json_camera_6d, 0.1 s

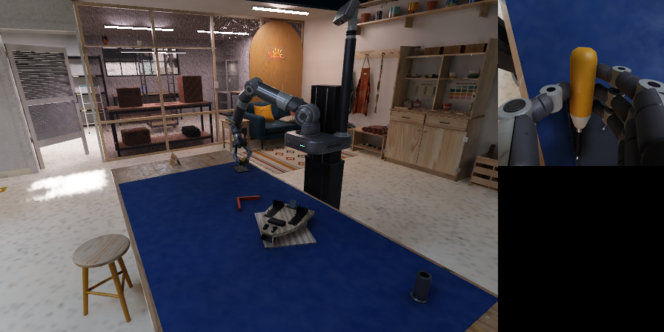R -38 -38 1940, 24 93 -28, -97 23 -6, 28, tips 0 -26 174, 30 26 178, 0 26 178, -30 26 178. Base. Camera 690, -2 -94 -33
{"arm": {"position": [-0.038, -0.038, 1.940], "rotation": [-0.005, -0.284, -0.959, -0.972, 0.228, -0.063], "gripper": 0.028, "thumb": [0.000, -0.026, 0.174], "index": [0.030, 0.026, 0.178], "middle": [0.000, 0.026, 0.178], "ring": [-0.030, 0.026, 0.178]}, "base": [0.000, 0.000, 0.000]}

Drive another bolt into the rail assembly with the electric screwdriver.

{"arm": {"position": [-0.042, -0.042, 1.949], "rotation": [-0.005, -0.284, -0.959, -0.972, 0.226, -0.062], "gripper": 0.013, "thumb": [0.000, -0.003, 0.165], "index": [0.030, 0.013, 0.174], "middle": [0.000, 0.012, 0.173], "ring": [-0.030, 0.012, 0.173]}, "base": [0.000, 0.000, 0.000]}
